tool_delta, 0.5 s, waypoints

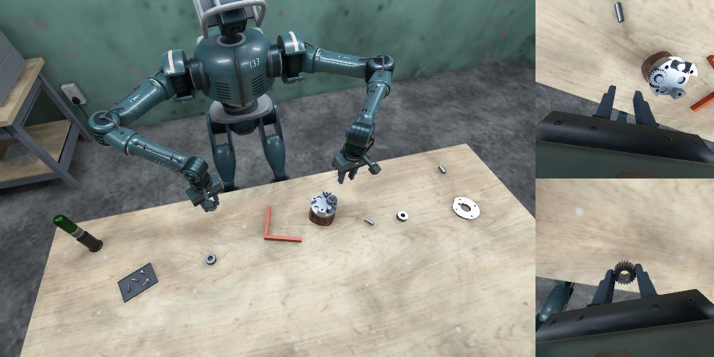R -250 834 512, 0 100 0, -80 1 -59, 36. L 230 768 565, 0 100 1, -92 0 -38, 32. Base. Camera 907, -4 80 60, 100 5 0

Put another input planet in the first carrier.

R531426449500500437464 L446373505500501511500 B500500500
